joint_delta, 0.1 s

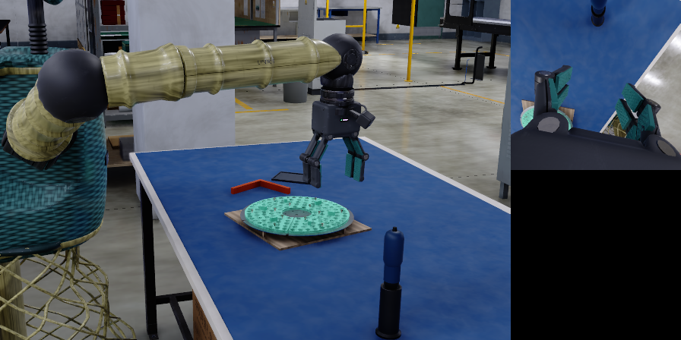R joints 147 65 40 96 -69 -91 -87, 684 -543 276, 0 2 -100, -95 -32 0, 84. Torso joints 513. Base. Camera 370 -1765 646, 12 95 -27, 99 -13 0

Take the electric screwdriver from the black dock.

R479487497431493502477506
